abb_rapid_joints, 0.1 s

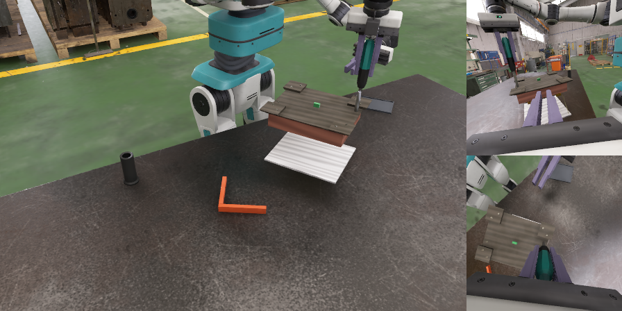R joints 101 16 -91 56 -77 96 -71, 576 -104 315, -3 8 -100, 92 39 0, 27. L joints 26 42 -35 90 -51 65 -85, 448 70 220, -1 -99 -14, -100 1 0, 13. Torso joints 406. Base. Camera 1045 -1125 802, -56 58 -59, 72 69 0
T_ROB_R: MoveAbsJ [101.4,15.8,-91.1,56.4,-77.1,96.0,-71.1], vmax, fine, tool0;
T_ROB_R: g_MoveTo 26.8;
T_ROB_L: MoveAbsJ [26.4,41.5,-34.8,89.6,-51.5,65.4,-84.9], vmax, fine, tool0;
T_ROB_L: g_MoveTo 12.6;
Set_torso [405.8];
Set_base [0.0,0.0,0.0];

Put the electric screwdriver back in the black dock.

T_ROB_R: MoveAbsJ [100.9,13.4,-90.4,52.4,-78.3,98.9,-95.5], vmax, fine, tool0;
T_ROB_R: g_MoveTo 0.0;
Set_base [0.0,-0.1,0.0];
